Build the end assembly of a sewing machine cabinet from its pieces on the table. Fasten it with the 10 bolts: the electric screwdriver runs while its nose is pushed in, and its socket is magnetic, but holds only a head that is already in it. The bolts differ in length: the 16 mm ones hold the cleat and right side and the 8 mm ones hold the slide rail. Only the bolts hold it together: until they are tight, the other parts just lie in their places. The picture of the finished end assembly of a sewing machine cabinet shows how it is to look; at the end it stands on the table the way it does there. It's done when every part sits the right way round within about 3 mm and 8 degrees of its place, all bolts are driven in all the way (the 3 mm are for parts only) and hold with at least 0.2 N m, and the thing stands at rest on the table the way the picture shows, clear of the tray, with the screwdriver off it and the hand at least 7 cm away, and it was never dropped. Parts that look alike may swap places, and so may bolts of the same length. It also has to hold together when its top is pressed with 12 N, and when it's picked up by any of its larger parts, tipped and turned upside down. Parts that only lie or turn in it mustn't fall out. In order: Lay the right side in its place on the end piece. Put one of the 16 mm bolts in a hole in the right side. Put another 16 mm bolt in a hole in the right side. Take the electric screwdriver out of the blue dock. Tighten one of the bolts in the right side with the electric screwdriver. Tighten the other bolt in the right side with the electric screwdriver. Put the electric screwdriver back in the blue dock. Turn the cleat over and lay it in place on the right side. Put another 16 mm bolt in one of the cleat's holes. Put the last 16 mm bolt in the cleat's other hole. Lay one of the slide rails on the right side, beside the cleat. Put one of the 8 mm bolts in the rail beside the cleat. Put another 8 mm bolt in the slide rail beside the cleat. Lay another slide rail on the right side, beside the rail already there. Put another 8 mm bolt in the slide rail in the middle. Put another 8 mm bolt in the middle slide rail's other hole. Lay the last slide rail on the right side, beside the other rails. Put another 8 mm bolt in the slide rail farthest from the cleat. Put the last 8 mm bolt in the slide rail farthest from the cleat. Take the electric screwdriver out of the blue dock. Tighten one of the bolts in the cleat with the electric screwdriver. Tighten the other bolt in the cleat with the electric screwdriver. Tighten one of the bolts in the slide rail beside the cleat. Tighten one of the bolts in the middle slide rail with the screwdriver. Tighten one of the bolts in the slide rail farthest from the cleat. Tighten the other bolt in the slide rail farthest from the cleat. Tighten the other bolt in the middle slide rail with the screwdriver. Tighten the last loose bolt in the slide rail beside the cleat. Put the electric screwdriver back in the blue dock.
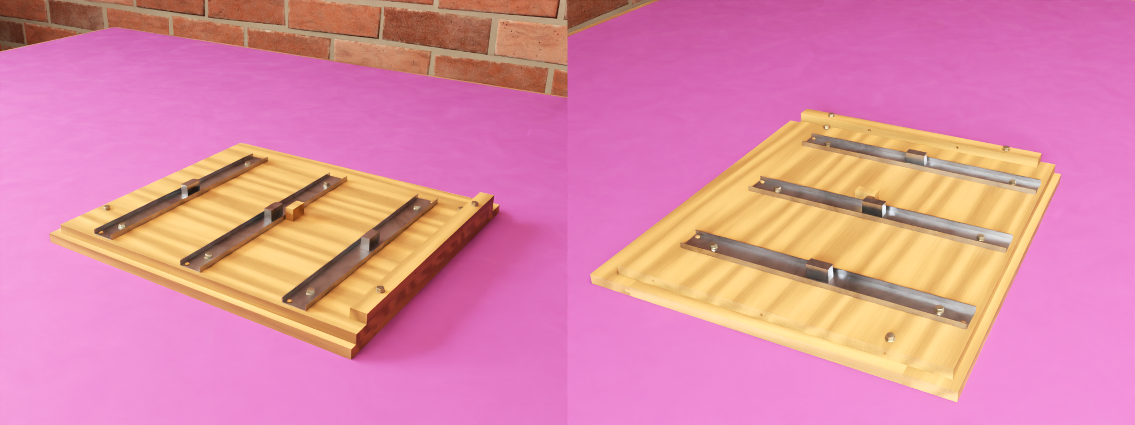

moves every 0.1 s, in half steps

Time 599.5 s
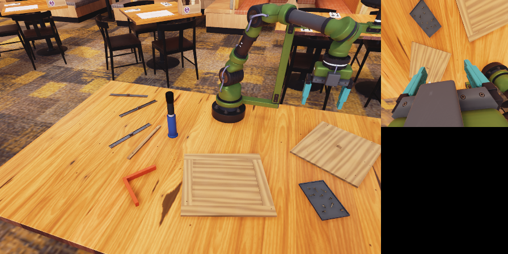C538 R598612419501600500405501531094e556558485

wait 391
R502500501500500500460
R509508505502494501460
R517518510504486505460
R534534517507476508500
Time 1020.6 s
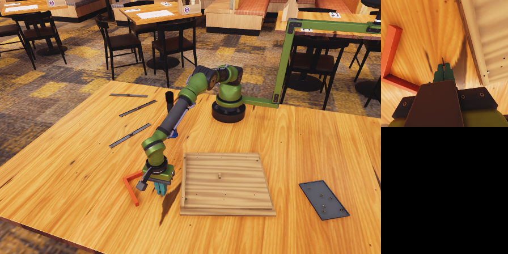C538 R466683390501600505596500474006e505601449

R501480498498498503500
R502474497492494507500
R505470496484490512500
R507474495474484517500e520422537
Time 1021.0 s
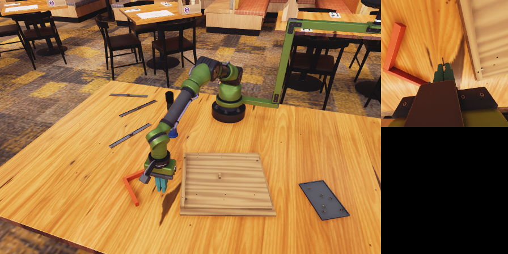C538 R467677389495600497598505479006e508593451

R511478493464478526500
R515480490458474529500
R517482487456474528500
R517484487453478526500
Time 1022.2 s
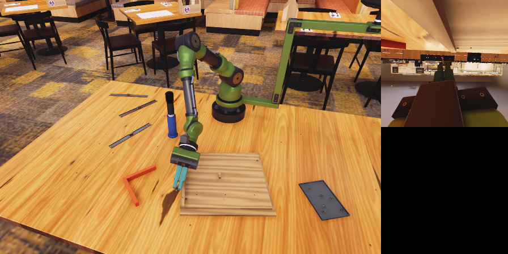C538 R481665379476539411597518482006e491580477

R527496481471500470500e428566525
R520506486482500476500e445558519
R509514492490500485500
R505516496497500494500e475534507
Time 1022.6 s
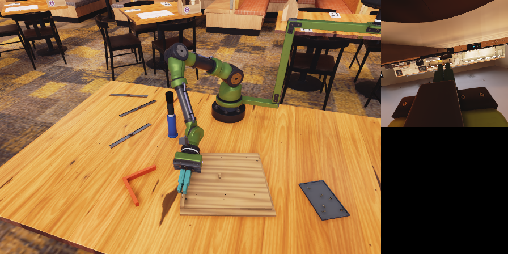C538 R485667377481532407598501480006e479591481

R501512498
hold
R500504500
R500502500
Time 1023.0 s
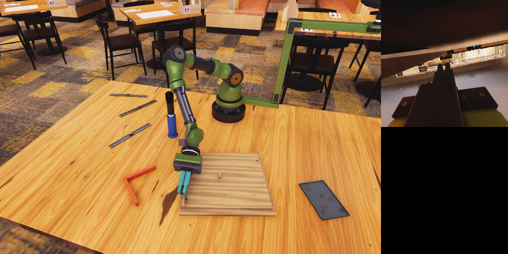C538 R485668377481532407598500480006e477594481

hold
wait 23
R500502500e492508507
R499504502
R499506502e488516509
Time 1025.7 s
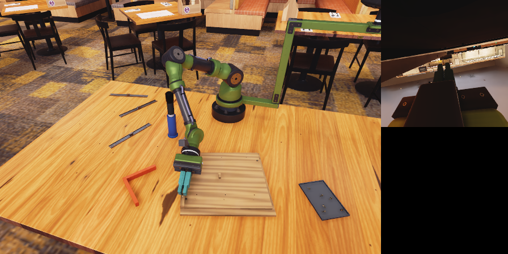C538 R485669377481532407598501480006e476595482

R499506502
Re489514507
R500502500
R500504500
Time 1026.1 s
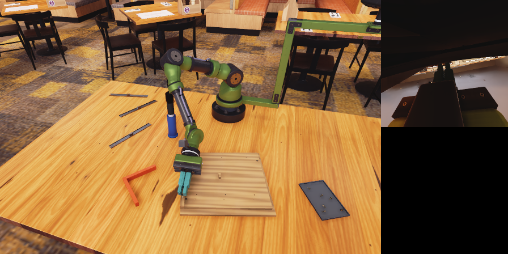C538 R485670377481532407598501480006e474598483

hold
hold
hold
hold
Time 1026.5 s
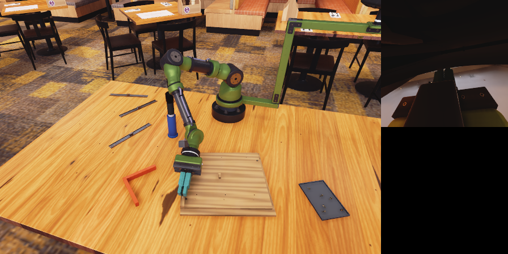C538 R485670377481532407598501480006e474599483

hold
hold
hold
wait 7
R498502499
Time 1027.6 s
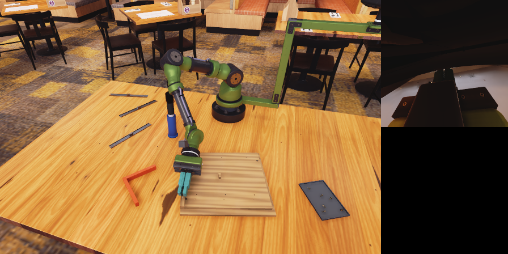C538 R485670377481532407598501480006e474598483

R498504499
R498504499
R498506499
R498506499
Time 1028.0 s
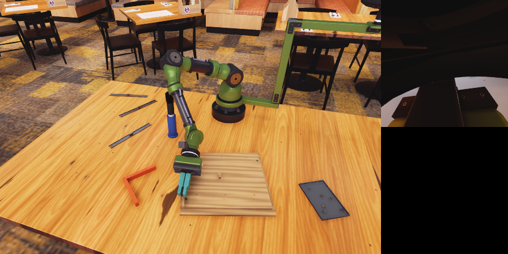C538 R485671377481532407598500480006e474599483

R498506499
hold
hold
hold
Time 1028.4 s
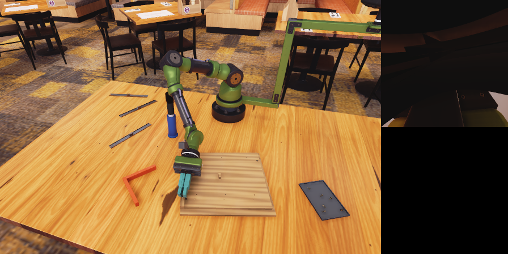C538 R485672377481532407598500480006e473600483

hold
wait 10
R499500497500500500516
hold
hold
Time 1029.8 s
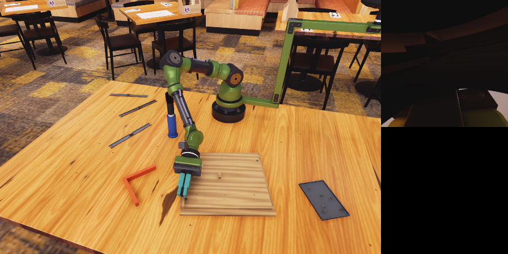C538 R485672377481532407598500480016e473600483

hold
R500500500
hold
hold
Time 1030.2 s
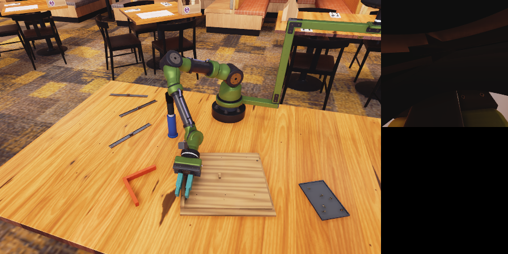C538 R485672377481532407598500480022e473600483

hold
hold
hold
hold
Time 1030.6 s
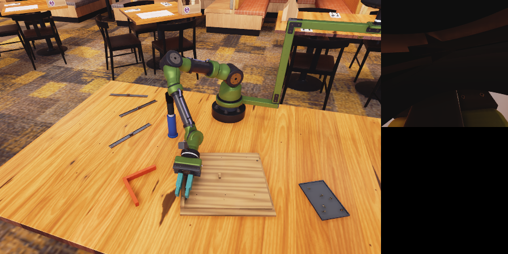C538 R485672377481532407598500480022e473600483

hold
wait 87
R500496500
R499490502
R496484502502498501500
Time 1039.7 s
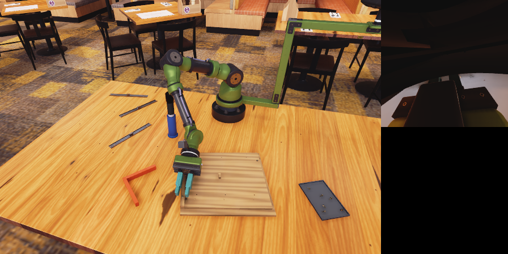C538 R484670377481532407598501481022e474599483

R492478507505496507505
R481476517512492516500
R469480526520488525500
R457486535526484536500
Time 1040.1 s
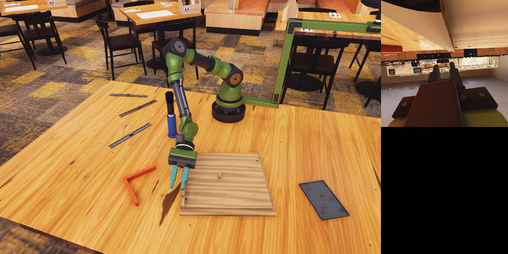C538 R480666381483539410598516488027e477590486

R448492542532480541500
R445496547535476543497
R446498550535474543500
R450500552535472543500
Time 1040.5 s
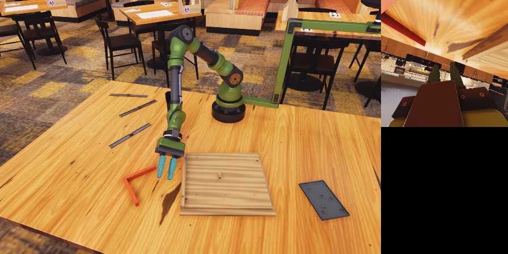C538 R468665391483556419588546513027e484578491

R450500554534470541507
R450500554535468539500
R453500549533468535500
R467500537523476525500
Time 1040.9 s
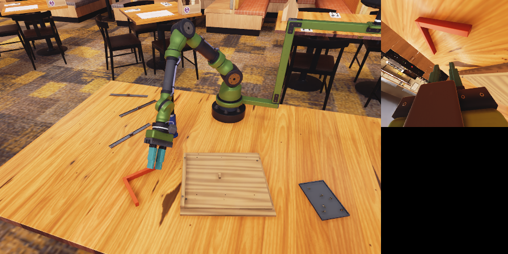C538 R458665402483570430566561544024e486574498

R479502525514486515500
R487502518510490510500e504496505
R487500515511490509500
R487498515511490509500e507492500
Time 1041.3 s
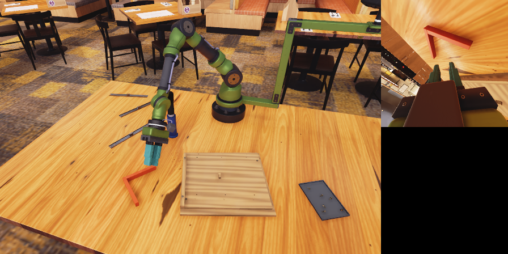C538 R455665406483574435557561555024e486574500

R486498517510488510500
R483502525514484512500e508492502
R470504545523472520500e512488500
R459504559532462525500
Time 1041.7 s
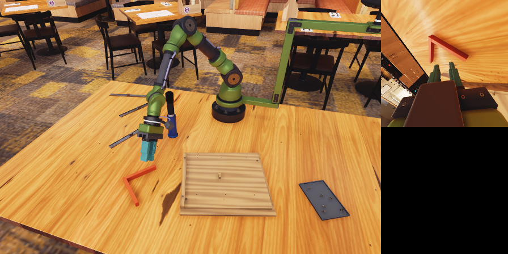C538 R450666414484580443540559571024e487572501

R452506567535456527500e513490498
R452508572536456525500e512490491
R454506573536454521500e511494488
R454508575536452518500e505498487
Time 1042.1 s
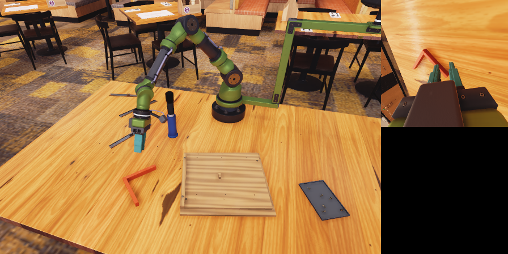C538 R440667429486591460504541591024e490570500

R456512576535450515500e502502485
R457514579534448513500e498506483
R459514583533446507500e496508484
R461516588532446505500e493512484
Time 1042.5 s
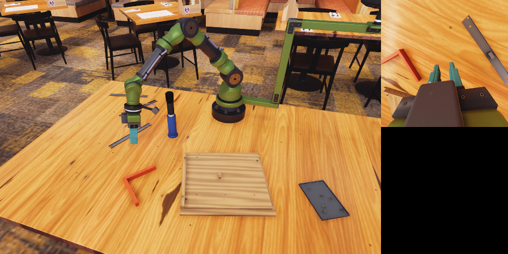C538 R431670446490597478466517592024e490571497

R463518592530446501500e487514486
R465518593527446497500e485518487
R468516588524450495500e483520490
R475516576519458495500e483518493
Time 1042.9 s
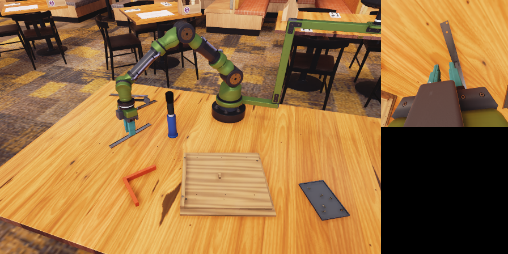C538 R424674465498600494434503575024e486574495

R482512556514470496500
R489506535508482498500
R496502516504492498500
hold
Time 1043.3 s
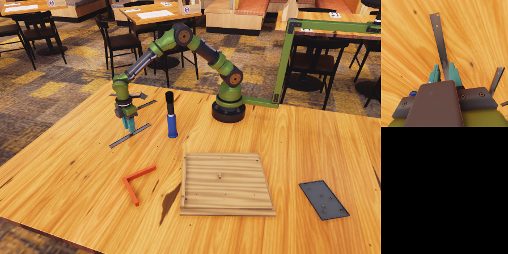C538 R422675472500600499426501567024e484576495

hold
hold
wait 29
R500504500
R500512500
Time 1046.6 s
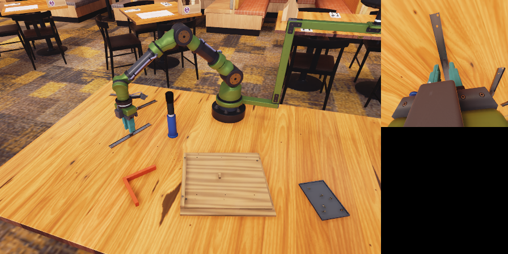C538 R422675472500600499426501567024e484577495

R500520500
R500528500
R500526500
R500518500
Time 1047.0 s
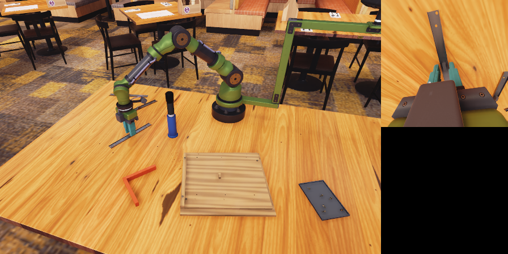C538 R422681472500600499426501567024e482579495

R500508500
R500504500
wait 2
R500500500500500500476
hold
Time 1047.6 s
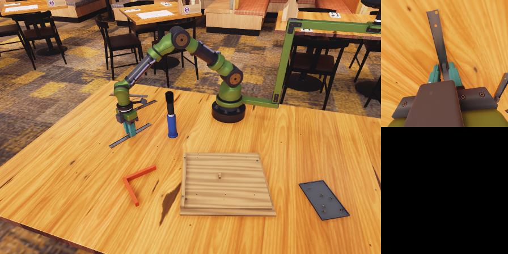C538 R422681472500600499426501567024e482579495

hold
hold
hold
hold
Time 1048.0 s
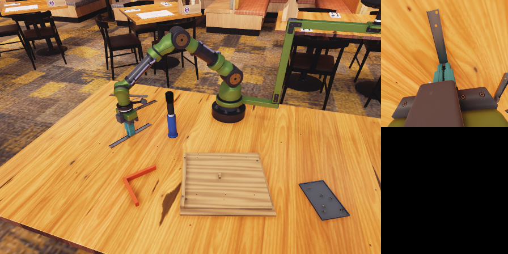C538 R422681472500600499426501567007e482579494

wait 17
R500498500
R500494500
R499488497
R499480497500502500500
R505472491500506500500
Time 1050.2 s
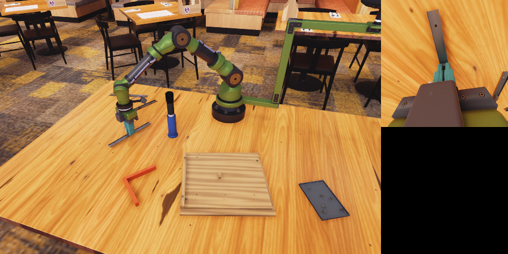C538 R422679472500600499427501568007e483578495

R512466479500516500500
R524468463500530500500
R533470447502542501500
R544476435500552500500
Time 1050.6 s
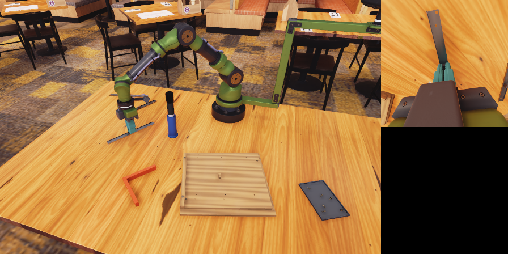C538 R427672464500600500442500581007e488575491

R551482430500556500500
R553486431500558500500
R555486432500560500500
R557486433500562500500
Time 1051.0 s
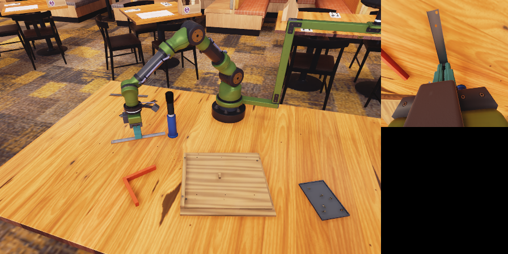C538 R438669449499600500480500598007e496571482

R557488436500560500500
R561492438498560499500
R563492439498560499500
R563492442500560500500
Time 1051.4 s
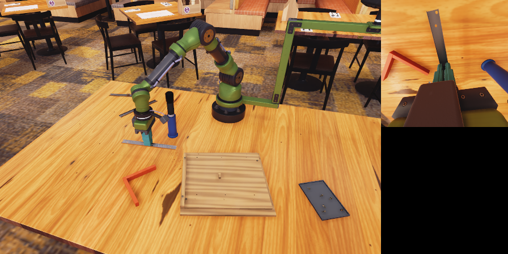C538 R451667436500600499525501597007e505570476

R564494445500562500500
R568496447500562500500
R569498448500560500500
R570500450500560500500
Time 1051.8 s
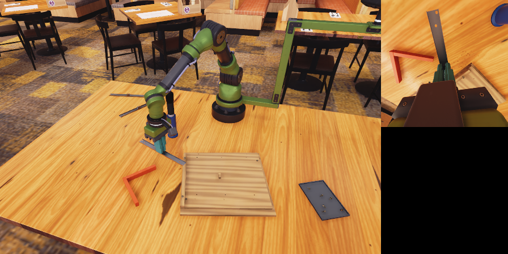C538 R465666424499600500564501577007e514569470

R571500453500560500500
R573502454500560500500
R574506455500560500500
R575510458498560499500
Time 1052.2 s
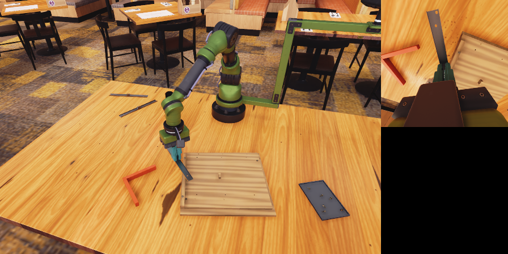C538 R480666414499600500591501542007e524569465

R575512462498558499500
R568516470500552500500
R555524476500542500500
R538530485500528500500
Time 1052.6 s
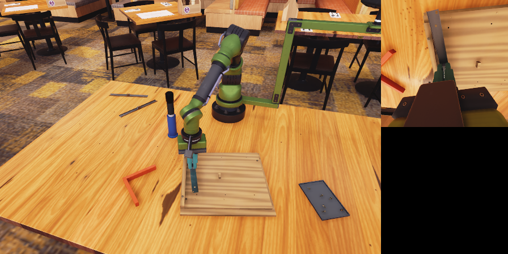C538 R495670407499600500600501505007e533571461

R520530493500514500500
R509524496500506500500
R503516499
R500508500
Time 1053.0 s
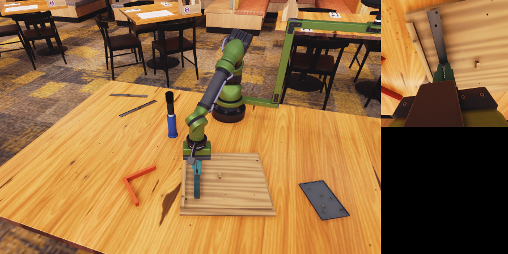C538 R498675406499600500600501498007e535573459

hold
hold
R500500500
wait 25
R499502502
R499506502
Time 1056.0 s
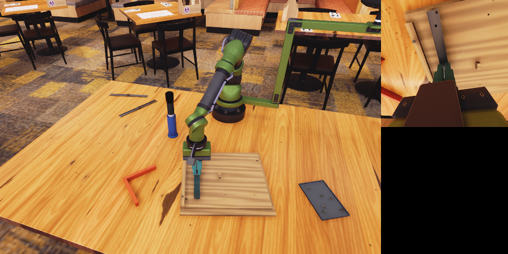C538 R497676406499600500600501498007e535574459

R500506500
R501506498
R501504498
R500504500
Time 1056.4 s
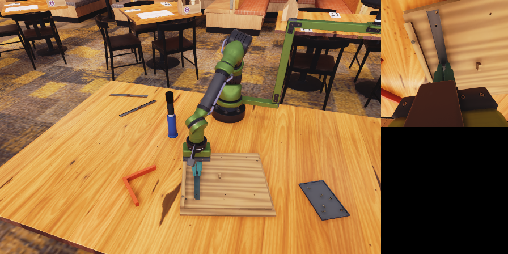C538 R497677406499600500600501498007e534574458

R500502500
hold
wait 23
R500502500500502500514
R500502500500502500508
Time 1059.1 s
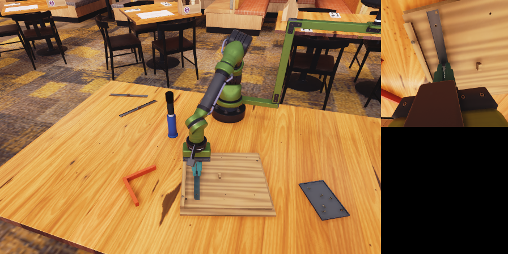C538 R497677406499600500600501498007e534574458

R500502500500500500500
hold
hold
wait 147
R500496500
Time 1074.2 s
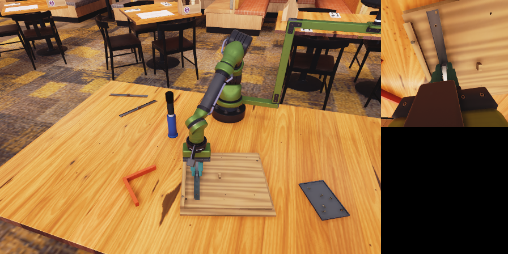C538 R497677406499600500600501498015e534574458

R502492501
R505484499
R514478496500498500507
R534472494502494501500e512486516
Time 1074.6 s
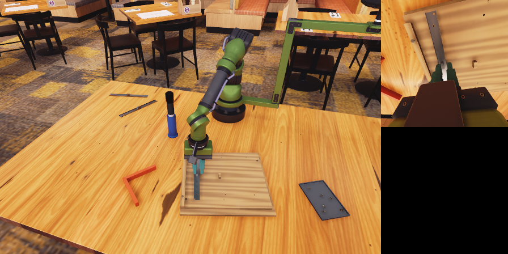C538 R500674406499600500600501499015e535573459

R557474489503492499500
R581482484503488499500
R596488481504484500500
R605492482504484500500
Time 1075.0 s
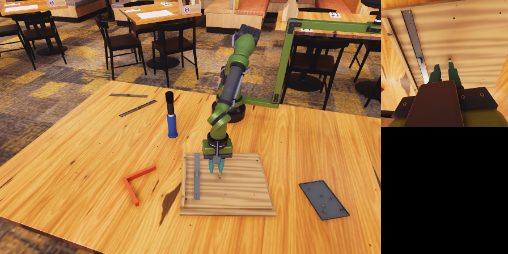C538 R517670403499600503600501509022e542571462

R608494481504484500500
R609498479503484499500
R610502480504486500500
R609502482504486500500
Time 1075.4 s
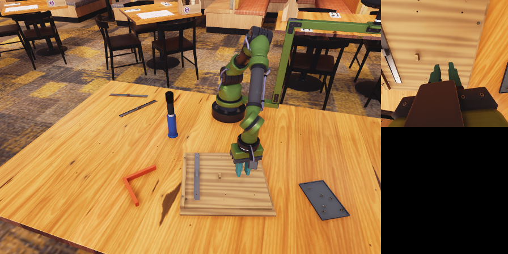C538 R541669398498600506598501520022e551572462

R609502482503484499500
R607506483503486499500
R607510483504486500500
R607512483503486502500
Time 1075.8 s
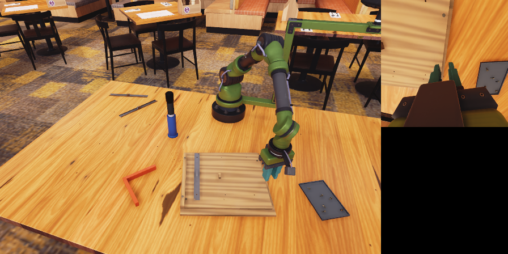C538 R564671395497600508595500530022e561577460

R606512480502486501500
R606514480502486501500
R605516482502486501500
R598516482502488501500
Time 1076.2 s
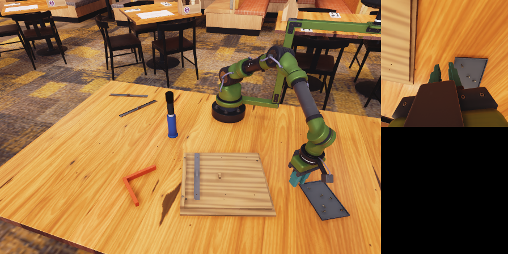C538 R586674391495599510592501540022e571586456

R585516484503490499500
R563512487
R541508493500496500500
R519504495
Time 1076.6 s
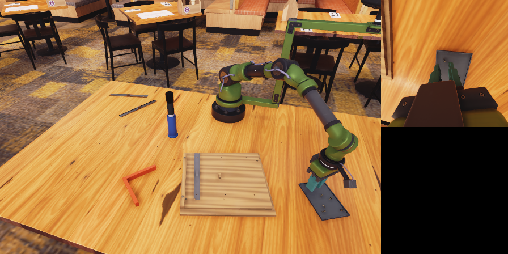C538 R598676389494599510590501544022e576596453

hold
hold
hold
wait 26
R500502500500496500500
